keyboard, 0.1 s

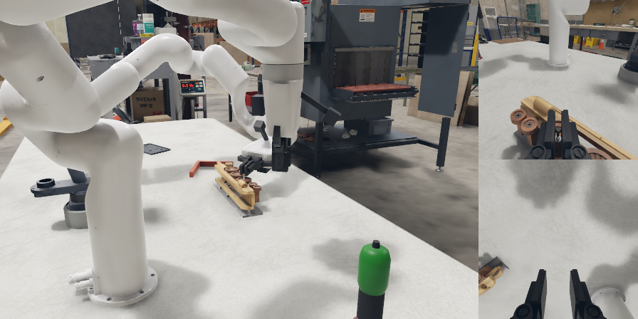R 80 222 756, 1 100 0, -27 0 -96, 26. L 18 343 1063, -50 15 -85, -87 -3 50, 6. Camera 1201, 0 29 96, 100 1 0

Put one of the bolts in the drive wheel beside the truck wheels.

L> f1 x1
